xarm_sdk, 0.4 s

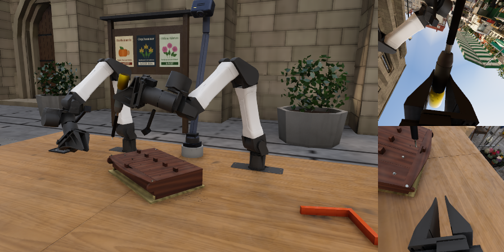R 381 -270 100, 44 65 -62, 89 -24 38, 18. L 374 -117 289, 11 -95 30, 99 9 -8, 29. Camera 1119 433 368, -91 -37 -19, -38 93 1
right.set_servo_cartesian([381.3, -269.6, 99.7, 148.3, -43.1, 97.6])
right.set_gripper_position(209)
left.set_servo_cartesian([373.8, -117.0, 289.2, -15.6, 71.7, -99.9])
left.set_gripper_position(329)

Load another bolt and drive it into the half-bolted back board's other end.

right.set_servo_cartesian([345.1, -331.8, 86.7, 141.0, -17.7, 108.0])
right.set_gripper_position(275)
left.set_servo_cartesian([298.8, -79.0, 289.0, 3.1, 78.4, -86.2])
left.set_gripper_position(276)
